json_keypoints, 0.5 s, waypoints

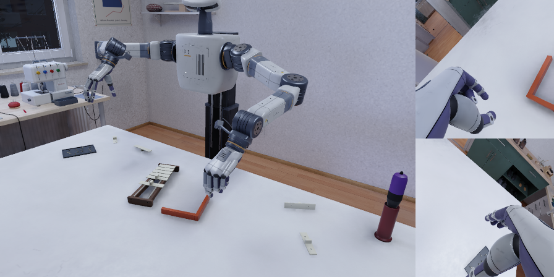R 520 -200 293, 0 0 -100, 100 0 0, 96, tips 15 -12 123, 21 106 124, 4 106 125, -13 107 122, -28 104 102. L 635 478 135, 1 -1 -100, -98 21 -1, 12, tips 15 -28 124, 15 -66 125, 7 -44 74, -10 -40 66, -21 -39 60. Base. Camera 1266 907 617, -75 -54 -38, -59 81 1
{"right": {"points": [520.1, -199.9, 413.2, 462.3, -199.9, 293.2, 578.3, -200.1, 293.3], "thumb": [14.9, -12.0, 123.1], "index": [21.1, 105.6, 124.2], "middle": [3.9, 106.2, 125.3], "ring": [-12.5, 106.7, 121.6], "little": [-28.1, 104.4, 102.2]}, "left": {"points": [633.6, 480.1, 255.3, 619.0, 481.6, 135.1, 650.3, 475.0, 135.5], "thumb": [14.7, -27.8, 124.3], "index": [15.3, -65.8, 125.2], "middle": [6.5, -44.0, 74.2], "ring": [-9.9, -40.2, 66.0], "little": [-21.4, -38.8, 59.6]}, "base": [0.0, 0.0, 0.000]}

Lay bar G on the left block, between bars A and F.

{"right": {"points": [519.9, -199.9, 413.5, 462.0, -199.7, 293.4, 578.0, -200.0, 293.5]}, "left": {"points": [571.3, 663.3, 236.8, 556.1, 657.6, 116.8, 587.7, 668.3, 116.9], "thumb": [15.7, -26.8, 124.3], "index": [15.3, -66.9, 125.2], "middle": [5.6, -43.9, 73.9], "ring": [-9.9, -39.8, 66.0], "little": [-21.2, -38.8, 60.1]}}
